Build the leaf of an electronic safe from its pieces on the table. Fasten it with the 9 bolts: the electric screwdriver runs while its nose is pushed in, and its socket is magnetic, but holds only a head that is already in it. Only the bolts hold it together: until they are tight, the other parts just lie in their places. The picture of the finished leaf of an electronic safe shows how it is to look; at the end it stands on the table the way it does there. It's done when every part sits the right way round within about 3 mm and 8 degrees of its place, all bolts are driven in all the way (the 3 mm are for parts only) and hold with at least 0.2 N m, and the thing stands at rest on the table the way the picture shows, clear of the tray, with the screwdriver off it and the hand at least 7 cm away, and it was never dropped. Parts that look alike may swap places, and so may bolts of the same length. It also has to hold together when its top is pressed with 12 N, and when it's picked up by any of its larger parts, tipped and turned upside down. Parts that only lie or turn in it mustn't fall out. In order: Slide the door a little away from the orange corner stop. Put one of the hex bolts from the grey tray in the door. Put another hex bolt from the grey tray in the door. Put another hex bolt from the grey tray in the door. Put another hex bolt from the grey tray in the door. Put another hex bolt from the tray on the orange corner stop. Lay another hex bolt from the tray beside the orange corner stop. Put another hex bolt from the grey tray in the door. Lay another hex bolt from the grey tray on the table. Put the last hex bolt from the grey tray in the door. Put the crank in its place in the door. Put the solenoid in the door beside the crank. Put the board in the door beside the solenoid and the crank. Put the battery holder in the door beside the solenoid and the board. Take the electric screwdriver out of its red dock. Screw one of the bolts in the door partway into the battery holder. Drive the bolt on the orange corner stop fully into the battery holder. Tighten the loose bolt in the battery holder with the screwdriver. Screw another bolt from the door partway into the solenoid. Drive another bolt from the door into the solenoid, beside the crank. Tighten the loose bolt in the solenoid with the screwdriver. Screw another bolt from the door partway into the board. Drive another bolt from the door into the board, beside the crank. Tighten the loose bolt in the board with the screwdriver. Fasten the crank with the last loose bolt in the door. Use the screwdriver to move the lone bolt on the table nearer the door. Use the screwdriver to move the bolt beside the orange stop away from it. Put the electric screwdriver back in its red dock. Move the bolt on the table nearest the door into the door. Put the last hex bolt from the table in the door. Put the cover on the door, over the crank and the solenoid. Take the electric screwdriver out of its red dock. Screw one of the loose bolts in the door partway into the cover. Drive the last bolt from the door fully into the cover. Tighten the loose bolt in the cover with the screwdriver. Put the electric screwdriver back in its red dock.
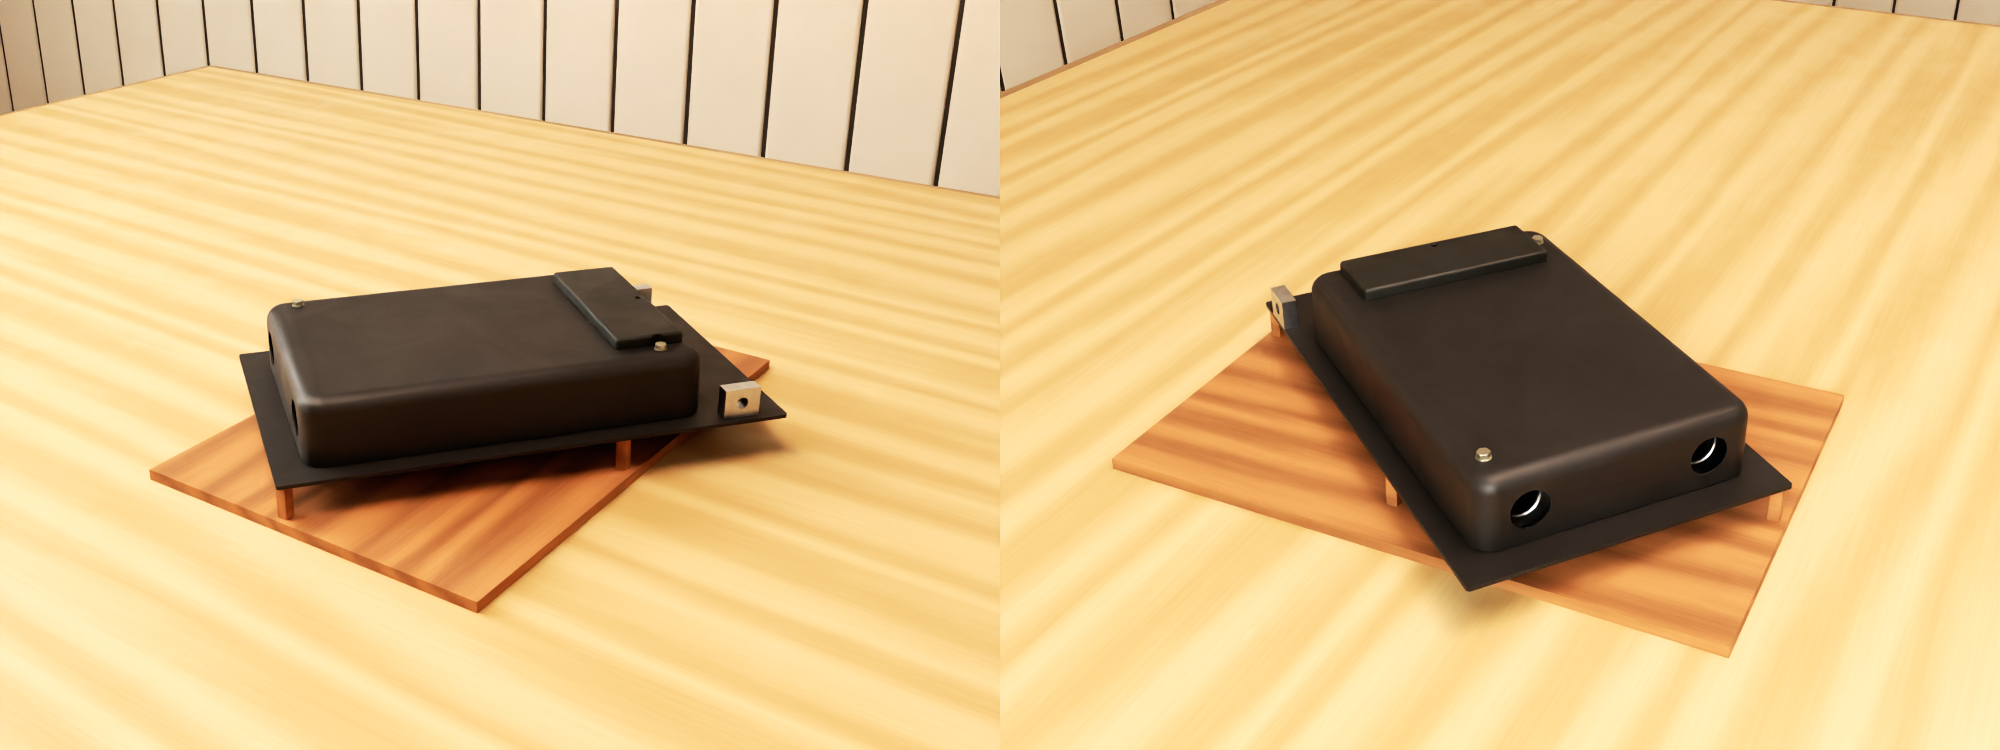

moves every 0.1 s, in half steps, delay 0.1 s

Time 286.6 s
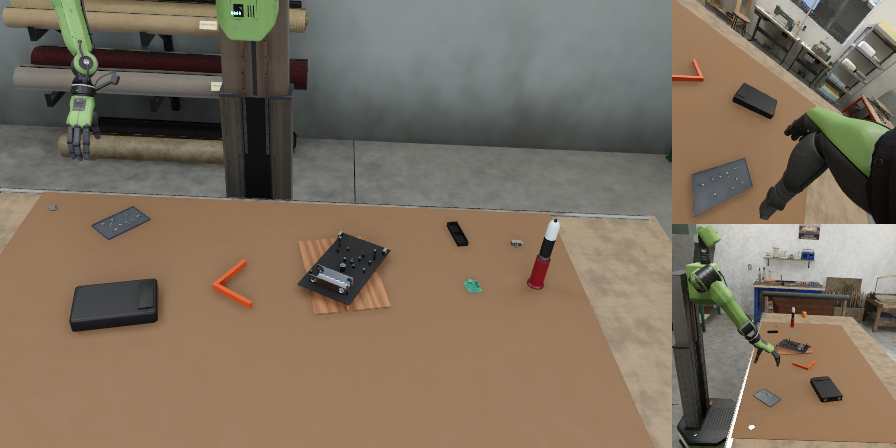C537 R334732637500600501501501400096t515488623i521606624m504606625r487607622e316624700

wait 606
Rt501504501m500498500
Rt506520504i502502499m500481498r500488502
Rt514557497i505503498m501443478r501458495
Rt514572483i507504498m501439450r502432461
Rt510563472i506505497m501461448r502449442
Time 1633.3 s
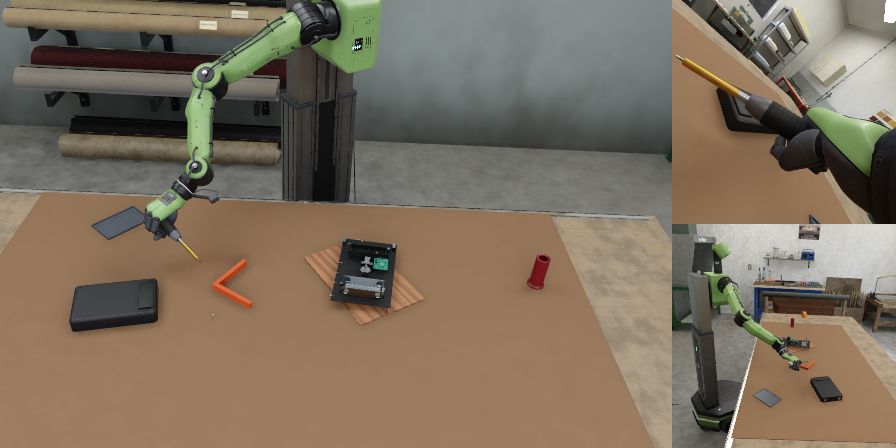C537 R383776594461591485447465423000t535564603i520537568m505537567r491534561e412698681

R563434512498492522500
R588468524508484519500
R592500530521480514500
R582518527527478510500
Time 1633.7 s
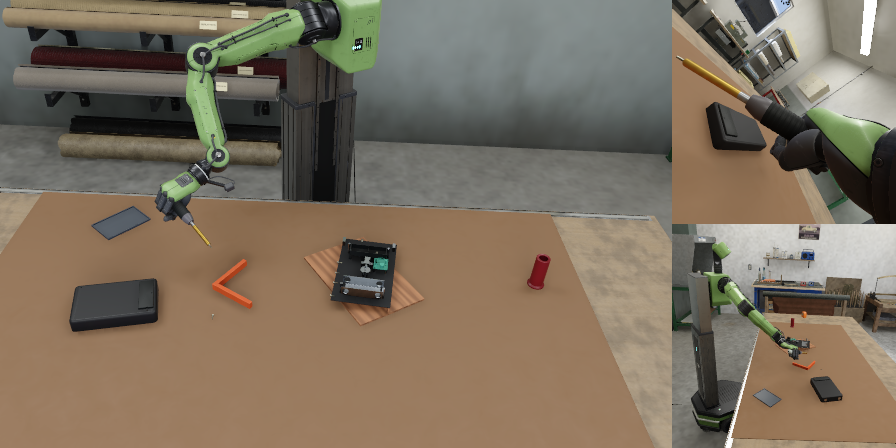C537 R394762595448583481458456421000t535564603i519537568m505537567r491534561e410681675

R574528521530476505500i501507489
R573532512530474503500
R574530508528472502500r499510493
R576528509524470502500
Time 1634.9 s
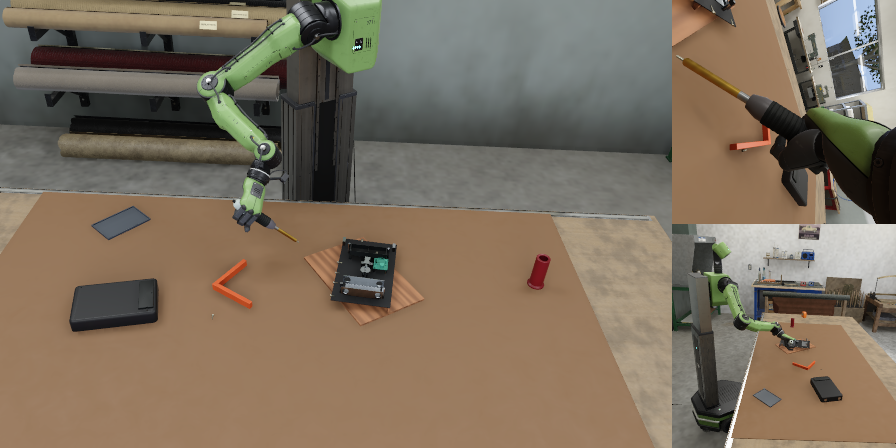C537 R444770598445581482523495403000t535564603i520537568m505537567r491534561e417708684

R594476484499462508500
R590470486495462508500
R586466485493462507500m500508490
R588462486491464509500i501507489
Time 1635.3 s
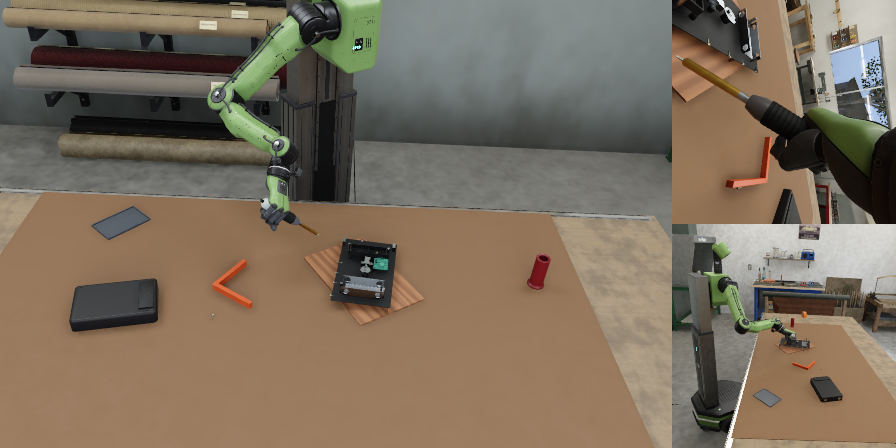C537 R463765594447578467549497413000t535564603i520537568m505537567r490534561e424718684

R588456486489464509500
R587450490487466511500
R587446492485466511500
R585442489483468511500m501508490
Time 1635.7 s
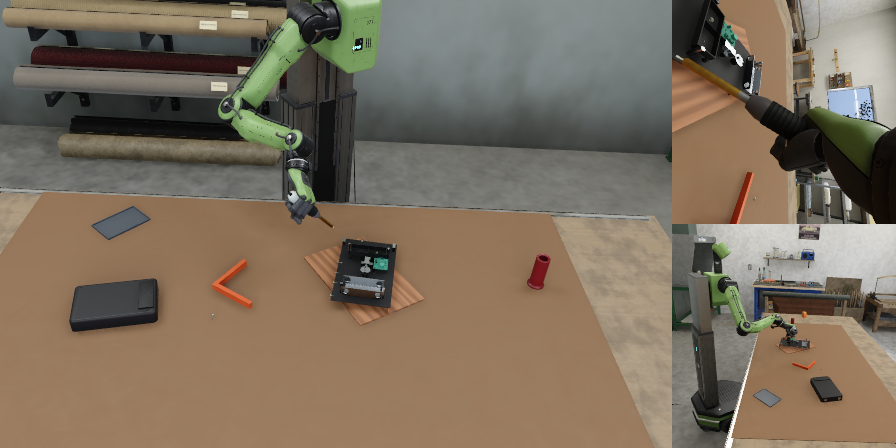C537 R480756590451571449570496428000t535564603i520537568m505537567r490534561e432725682

R581438489481468512500
R577432489479470512500
R573426492477472512500
R568422498475474514500
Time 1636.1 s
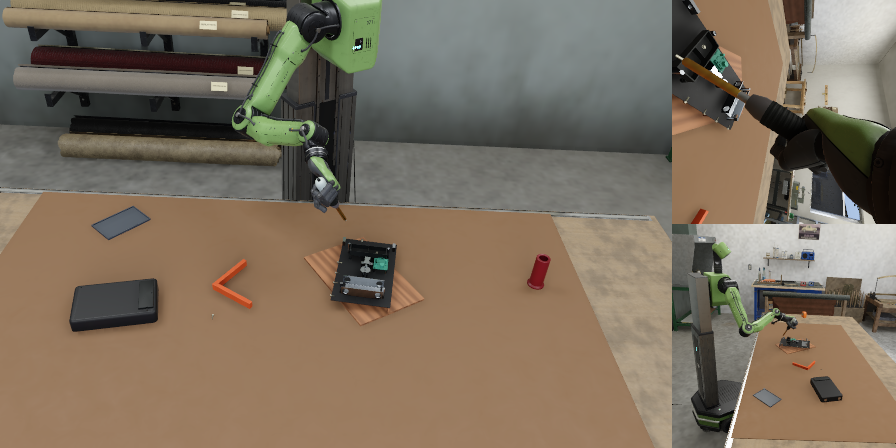C537 R499740586460556428586494449000t535564603i520537568m506537567r491534561e445732680

R566422502475476514500
R562422503473478514500
R562424503473478514500
R560426505471480514500
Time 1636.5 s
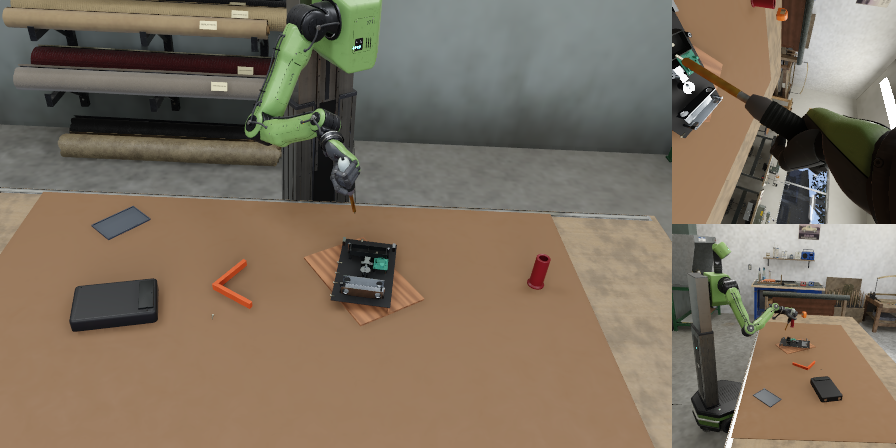C537 R510725585468540414593496463000t535564603i520537568m506537567r491534561e452735678

R560438505471480514500m500508490
R558456501471482514500
R549504496475484512500
R535554495483486509500
